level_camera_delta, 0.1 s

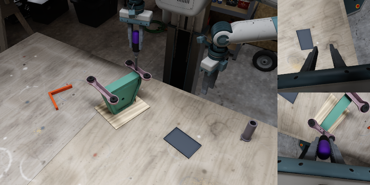R -10 645 962, 0 100 0, -95 0 32, 33. L 291 727 772, 0 100 1, 70 -1 71, 40. Base. Camera 976, 0 70 72, 100 0 0

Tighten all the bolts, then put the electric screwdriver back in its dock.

R500505502500500500490 L500500500 B500500500
